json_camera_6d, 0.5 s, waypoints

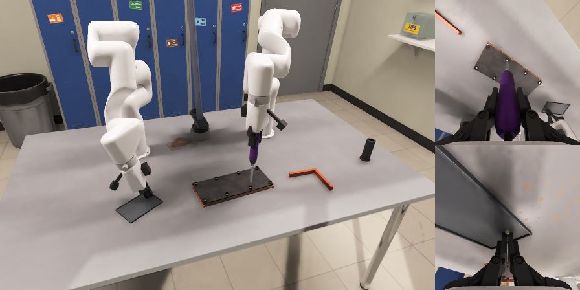R -272 181 1170, 32 77 56, -17 -53 83, 2. L 136 -24 1099, -2 85 53, -52 44 -73, 30. Camera 816, 2 -84 -54
{"right": {"position": [-0.272, 0.181, 1.170], "rotation": [-0.933, 0.359, 0.041, -0.169, -0.533, 0.829], "gripper": 0.002}, "left": {"position": [0.136, -0.024, 1.099], "rotation": [0.855, 0.288, -0.431, -0.518, 0.441, -0.733], "gripper": 0.030}}

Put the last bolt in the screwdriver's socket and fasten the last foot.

{"right": {"position": [-0.269, 0.170, 1.164], "rotation": [-0.935, 0.350, 0.065, -0.144, -0.541, 0.829], "gripper": 0.000}, "left": {"position": [0.138, -0.045, 1.101], "rotation": [0.851, 0.292, -0.437, -0.525, 0.440, -0.728], "gripper": 0.000}}
